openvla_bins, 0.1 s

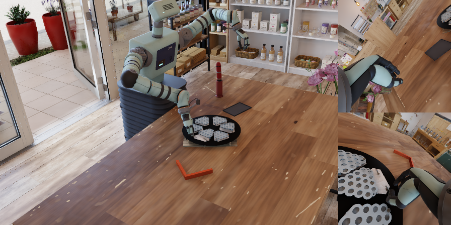R 123 112 1781, 33 82 47, -8 52 -85, 7, tips 15 25 90, 15 54 91, 5 37 62. L 457 -403 2151, 7 87 48, -68 -31 67, 10, tips 13 -27 105, 18 -51 105, 3 -50 105. Base. Camera 1007, -7 -87 -48

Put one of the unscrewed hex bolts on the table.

129 129 128 128 128 128 23 128 128 128 128 128 128 128 128 128 128 128 128 128 128 128 32 128 128 128 128 128 128 128 128 128 128 128 128
